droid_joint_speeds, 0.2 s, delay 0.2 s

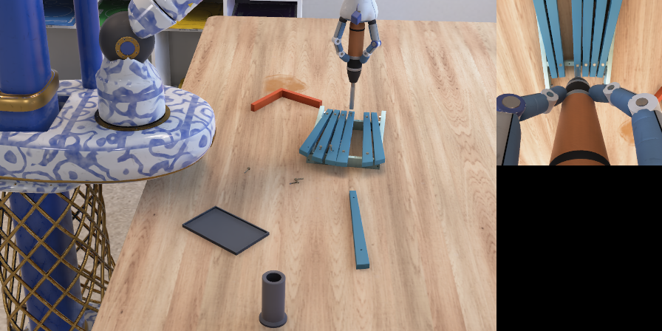R joints -12 48 35 70 -28 73 -95, 538 286 189, -3 -5 -100, -80 60 -1, 29, tips 0 -24 146, 20 9 145, -17 12 145. Torso joints 521. Base. Camera 420 -1568 903, -6 87 -48, 100 7 0

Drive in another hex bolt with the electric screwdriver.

[0.01, -0.01, 0.00, 0.05, -0.01, -0.05, 0.01, 0.90, 0.000, 0.000, 0.000, 0.000, 0.000, 0.000, 0.000, 0.000, 0.000, 0.000, 0.000, 0.000, 0.00]
